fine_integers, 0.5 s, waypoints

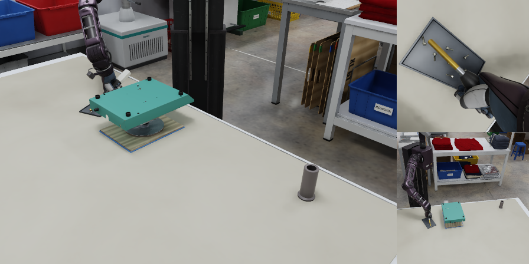R 394 -303 24, 24 69 -69, -59 -46 -66, 0, tips 29 54 86, 16 31 58, 4 29 58, -8 26 55, -18 25 53. Base. Camera 1779 8 705, -86 0 -51, -1 100 1
39365,-30311,2363,-21653,8535,453,0,2940,5357,8625,1622,3058,5841,446,2932,5838,-753,2571,5503,-1795,2462,5344,0,0,0

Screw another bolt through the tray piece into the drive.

42678,-27968,2680,-20178,11661,-960,0,2875,5617,8533,1772,3810,4746,378,3933,4738,-895,3678,4312,-1868,3454,3744,1,-6,1
